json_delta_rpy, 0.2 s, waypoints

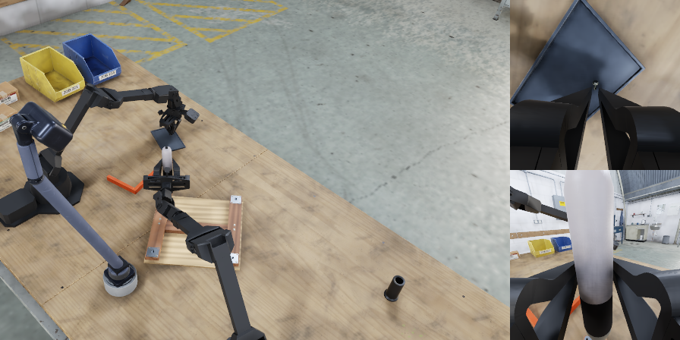R 335 162 193, 68 74 2, 74 -68 1, 32. L 587 424 22, 0 0 -100, 94 34 0, 8. Camera -453 -778 1339, 59 43 -69, 66 -74 10

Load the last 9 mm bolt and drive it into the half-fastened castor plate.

{"right": {"position": {"x": 0.1, "y": -0.1, "z": -2.0}, "rotation": {"roll": 0.0, "pitch": -0.1, "yaw": -0.2}, "grip": 0.32}, "left": {"position": {"x": -0.6, "y": 0.0, "z": -6.4}, "rotation": {"roll": 0.0, "pitch": 0.1, "yaw": 0.1}}}
